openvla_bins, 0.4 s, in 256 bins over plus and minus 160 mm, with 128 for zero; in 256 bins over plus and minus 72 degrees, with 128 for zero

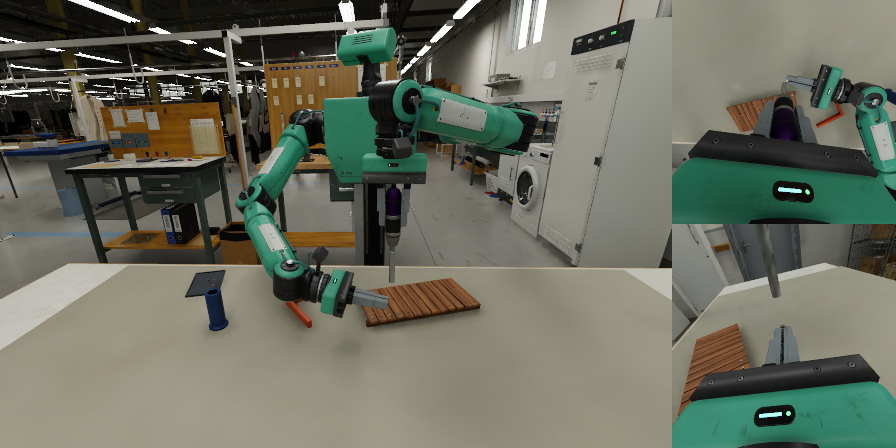R 98 165 690, 97 20 -15, -21 34 -92, 2. L 109 -10 621, 4 94 33, -97 -4 22, 29. Base. Camera 515, -4 -94 -33

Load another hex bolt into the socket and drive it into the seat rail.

133 127 127 128 128 128 7 128 128 128 128 128 128 1 128 128 128
